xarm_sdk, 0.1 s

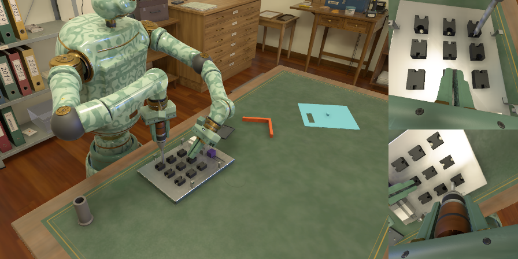R 431 -193 159, 1 -1 -100, -57 -82 0, 38. L 514 -117 48, -34 -59 -73, -87 50 0, 5. Base. Camera 930 -903 775, -38 73 -57, 89 45 -1
right.set_servo_cartesian([431.3, -193.1, 158.8, 179.9, -0.6, -34.9])
right.set_gripper_position(291)
left.set_servo_cartesian([513.8, -116.8, 47.5, 180.0, -42.8, -119.9])
left.set_gripper_position(40)
base.move(0.0, 0.0, 0.0)

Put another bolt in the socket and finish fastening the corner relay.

right.set_servo_cartesian([429.4, -193.0, 159.2, 180.1, -0.4, -34.9])
right.set_gripper_position(214)
left.set_servo_cartesian([513.9, -116.9, 46.9, 180.0, -42.7, -119.9])
left.set_gripper_position(59)
